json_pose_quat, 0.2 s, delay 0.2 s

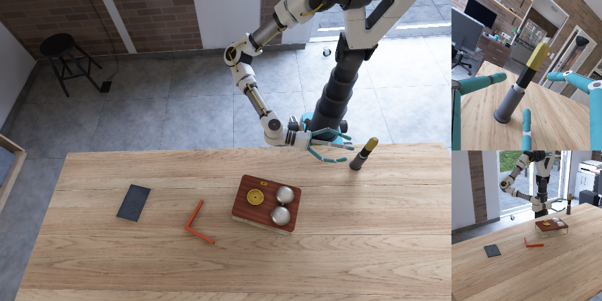R 414 -78 885, 26 97 0, 97 -26 0, 80, tips 0 -46 199, 40 23 200, -40 23 199. Base. Camera 936 -462 1808, -49 -9 -86, -2 100 -9
{"arm": {"position": [0.414, -0.078, 0.885], "rotation": [0.429, -0.561, -0.433, -0.560], "gripper": 0.080, "thumb": [0.000, -0.046, 0.199], "index": [0.040, 0.023, 0.200], "middle": [-0.040, 0.023, 0.199]}, "base": [0.000, 0.000, 0.000]}

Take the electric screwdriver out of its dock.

{"arm": {"position": [0.419, -0.058, 0.887], "rotation": [0.417, -0.573, -0.424, -0.564], "gripper": 0.067, "thumb": [0.000, -0.039, 0.199], "index": [0.034, 0.019, 0.200], "middle": [-0.034, 0.019, 0.199]}}
